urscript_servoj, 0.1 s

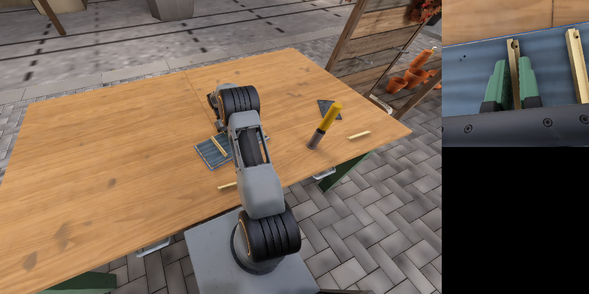R joints 10 57 74 -15 98 -16, 472 -117 40, -76 -12 -64, -18 98 2, 12. Torso joints 405. Base. Camera 9 138 665, 56 -23 -79, -38 -92 0
servoj([0.1684, 0.9901, 1.2835, -0.2532, 1.7052, -0.2776])
rq_move(221)
set_torso([0.405])
set_base([0.000, 0.000, 0.0000])

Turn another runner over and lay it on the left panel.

rq_move(178)
